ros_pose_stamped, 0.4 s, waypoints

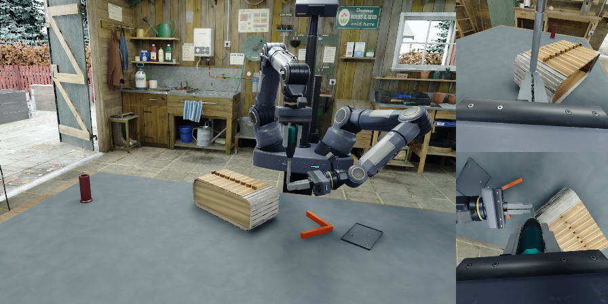R 555 -53 308, 2 1 -100, 36 -93 -1, 31. L 551 -40 154, 24 -95 -19, -97 -24 -1, 2. Base. Camera 1608 -47 567, -94 -20 -28, -21 98 3
right_pose: {position: {x: 0.5547, y: -0.0526, z: 0.3082}, orientation: {x: -0.983, y: -0.181, z: -0.012, w: 0.005}}
right_gripper: {position: 0.0307}
left_pose: {position: {x: 0.5514, y: -0.0405, z: 0.1535}, orientation: {x: 0.605, y: -0.477, z: 0.503, w: 0.392}}
left_gripper: {position: 0.0018}
base: {forward: 0.0000, left: 0.0000, turn_left: 0.000}

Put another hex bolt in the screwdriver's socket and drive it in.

right_pose: {position: {x: 0.5546, y: -0.0527, z: 0.3082}, orientation: {x: -0.983, y: -0.182, z: -0.012, w: 0.005}}
right_gripper: {position: 0.0000}
left_pose: {position: {x: 0.5514, y: -0.0402, z: 0.1536}, orientation: {x: 0.605, y: -0.476, z: 0.504, w: 0.392}}
left_gripper: {position: 0.0098}
